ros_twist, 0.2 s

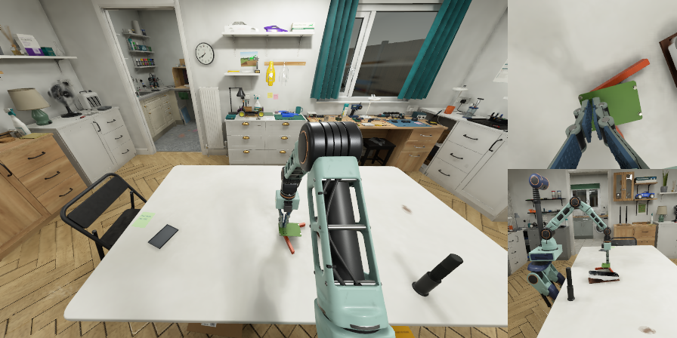R 551 4 67, 0 1 -100, -3 -100 -1, 5. Base. Head 1 33. Camera 9 136 726, 84 1 -54, 1 -100 0

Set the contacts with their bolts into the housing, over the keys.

twist: {linear: {x: 0.028, y: -0.144, z: 0.091}, angular: {x: -0.01, y: 0.03, z: -0.90}}
gripper: {position: 0.000}
cmd_vel: {linear: {x: 0.000, y: 0.000}, angular: {z: 0.00}}
head: {pan: 0.00, tilt: 0.00}
